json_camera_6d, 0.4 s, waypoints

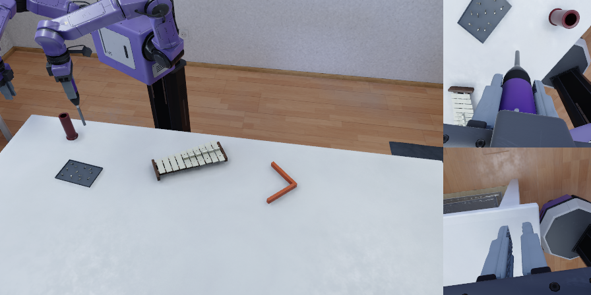R -863 -216 1475, 1 70 72, 12 -71 69, 16. L -513 -193 1238, 1 70 72, -24 -69 68, 37. Base. Camera 1040, -1 -70 -72
{"right": {"position": [-0.863, -0.216, 1.475], "rotation": [-0.993, -0.074, 0.091, 0.116, -0.712, 0.693], "gripper": 0.016}, "left": {"position": [-0.513, -0.193, 1.238], "rotation": [-0.971, 0.179, -0.161, -0.241, -0.694, 0.678], "gripper": 0.037}, "base": [0.000, 0.000, 0.000]}

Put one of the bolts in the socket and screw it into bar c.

{"right": {"position": [-0.835, -0.184, 1.443], "rotation": [-0.999, -0.010, 0.030, 0.028, -0.718, 0.695], "gripper": 0.016}, "left": {"position": [-0.470, -0.185, 1.229], "rotation": [-0.945, 0.239, -0.222, -0.326, -0.677, 0.660], "gripper": 0.027}, "base": [0.000, 0.000, 0.178]}
